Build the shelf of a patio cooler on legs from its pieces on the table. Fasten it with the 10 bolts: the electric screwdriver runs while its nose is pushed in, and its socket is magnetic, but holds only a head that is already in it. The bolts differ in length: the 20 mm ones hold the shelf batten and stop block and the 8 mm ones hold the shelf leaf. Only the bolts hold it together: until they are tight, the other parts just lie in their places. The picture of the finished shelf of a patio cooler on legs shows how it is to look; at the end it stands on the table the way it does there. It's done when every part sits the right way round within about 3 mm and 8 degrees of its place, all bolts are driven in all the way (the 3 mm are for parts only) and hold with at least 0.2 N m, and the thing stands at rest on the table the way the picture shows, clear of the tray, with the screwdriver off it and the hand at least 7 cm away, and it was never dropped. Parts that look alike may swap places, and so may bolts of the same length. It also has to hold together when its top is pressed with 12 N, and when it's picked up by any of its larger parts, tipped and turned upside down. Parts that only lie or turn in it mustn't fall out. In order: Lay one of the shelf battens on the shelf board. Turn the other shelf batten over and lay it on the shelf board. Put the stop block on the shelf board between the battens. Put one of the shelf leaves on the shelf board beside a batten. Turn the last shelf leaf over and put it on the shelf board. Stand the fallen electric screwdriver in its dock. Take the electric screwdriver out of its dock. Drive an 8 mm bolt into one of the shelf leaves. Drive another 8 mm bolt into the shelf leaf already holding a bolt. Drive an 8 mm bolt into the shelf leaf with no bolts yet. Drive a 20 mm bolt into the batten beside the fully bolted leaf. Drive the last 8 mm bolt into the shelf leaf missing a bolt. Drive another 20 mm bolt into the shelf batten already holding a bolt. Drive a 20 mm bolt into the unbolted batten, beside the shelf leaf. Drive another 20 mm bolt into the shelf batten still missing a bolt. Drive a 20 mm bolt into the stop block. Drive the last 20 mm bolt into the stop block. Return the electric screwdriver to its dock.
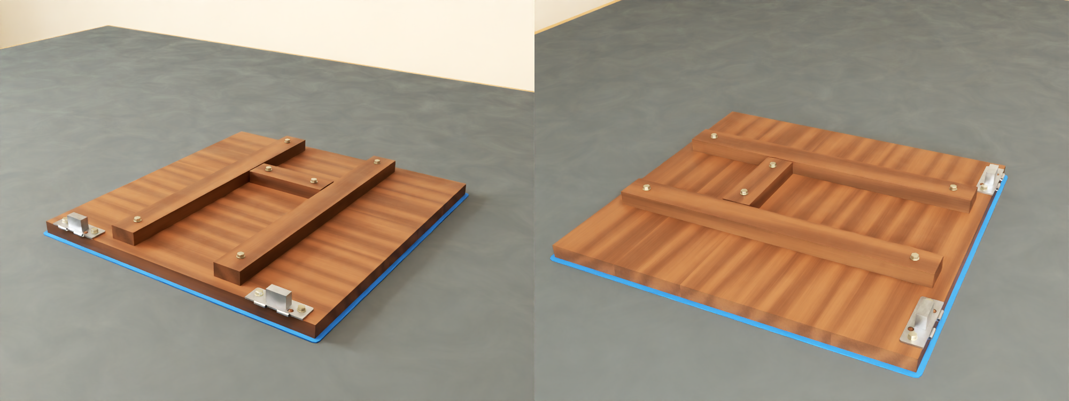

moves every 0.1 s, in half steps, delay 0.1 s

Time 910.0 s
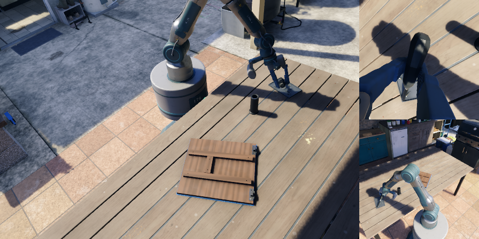C546 R596737514532590471407535507029e515609555

hold
hold
hold
hold
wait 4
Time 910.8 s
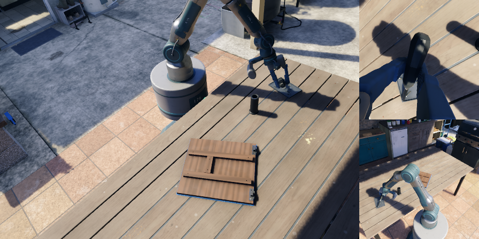C546 R597737514533590471407536506029e515608555

hold
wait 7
R495498504501500502500
R492498503505506513500
R491496503508512525500
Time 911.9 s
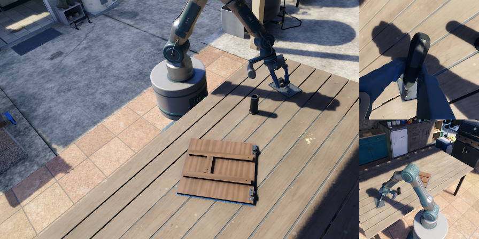C546 R596737514531590471406535507029e515608555

R491496505509516533500
R491496505509518533500
R491494505509518533500
R489494506509518533500
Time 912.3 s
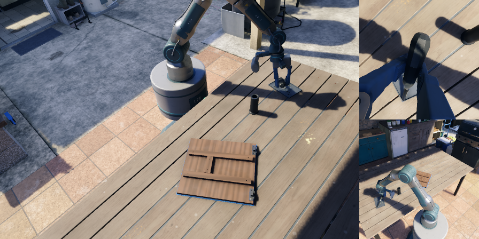C546 R595736514507597475403512522029e520612554

R491494505508518531500
R491494505508518531500
R493494504509518533500
R493494504509518533500
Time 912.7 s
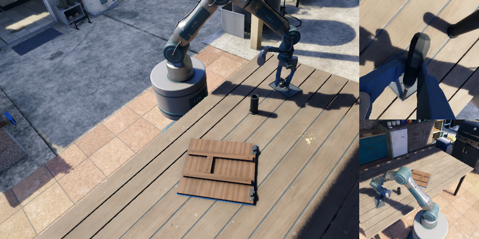C546 R594735515482597483407489535029e529619552

R493496504509518533500
R493494504509518533500
R493494504509518533500
R494494506509518533500
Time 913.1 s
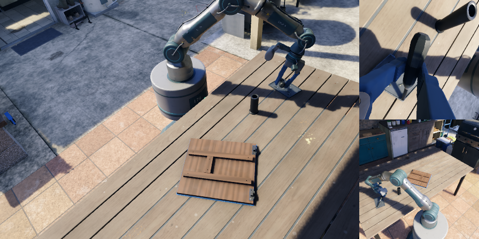C546 R593734516458590494418465545029e539629548

R494494506509518533500
R495494504508518531500
R495496504505512520500
hold
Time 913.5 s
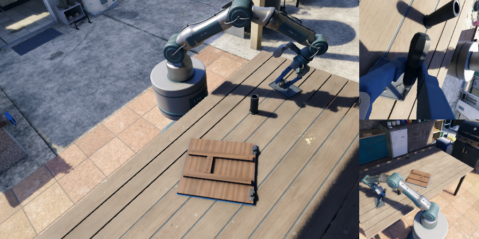C546 R593733517439579506434446552029e548643544

hold
hold
hold
hold
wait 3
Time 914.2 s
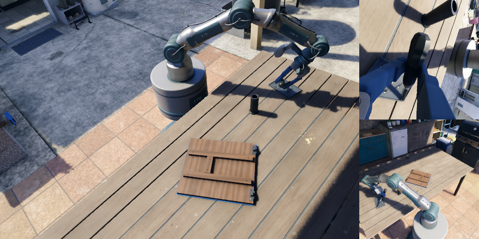C546 R593733517439579506435445553029e550645543

hold
hold
hold
hold
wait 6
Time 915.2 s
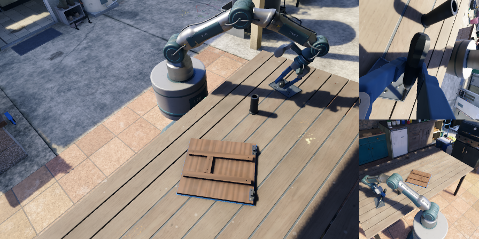C546 R593733517439579506435445553029e550645543

hold
R497498499499496498500
R497500497497488486500
R496502493491482473500
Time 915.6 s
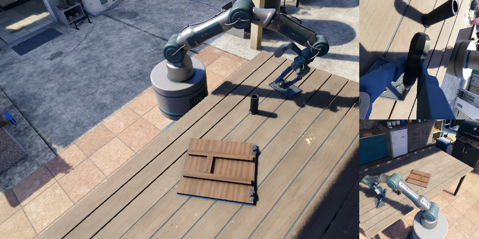C546 R593734517440580506433446552029e549645543

R496500495489480468500
R498500494489478468500
R500502494490478470500
R500500494490480470500
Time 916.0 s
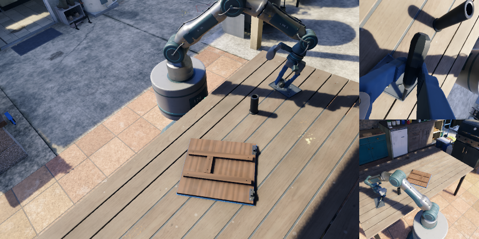C546 R593735516459591493417466544029e541632547

R500500494489480468500
R500500494489478468500
R503500495489478468500
R503500495490480470500
